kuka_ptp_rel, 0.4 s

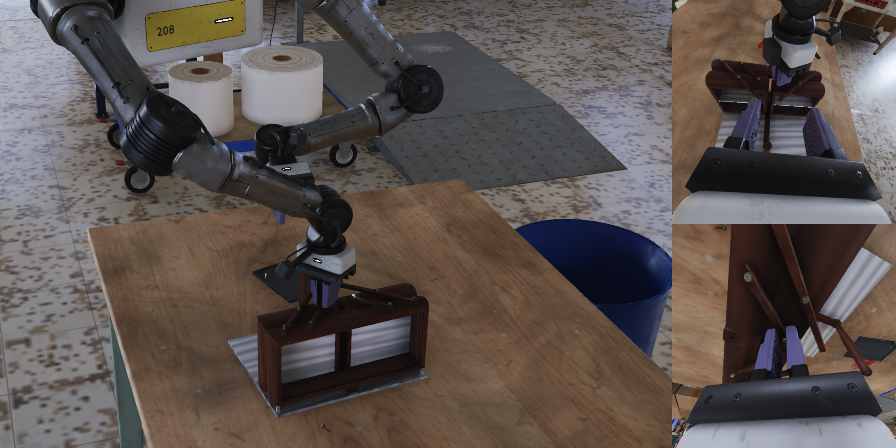R joints 68 4 -115 73 74 -59 -33, 467 37 182, 0 1 -100, -93 -36 0, 10. L joints 34 37 -109 125 -47 -83 -83, 309 81 274, 90 -25 -36, -27 -96 0, 54. Torso joints 584. Base. Camera 1778 -906 1174, -71 52 -46, 58 81 2

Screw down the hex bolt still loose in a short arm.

R: PTP_REL {A1 2.65, A2 -1.61, A3 -4.77, A4 -0.50, A5 4.30, A6 3.42, A7 -50.70}
R: GRIP(10.0)
L: PTP_REL {A1 0.04, A2 0.04, A3 0.01, A4 -0.08, A5 0.01, A6 0.09, A7 0.06}
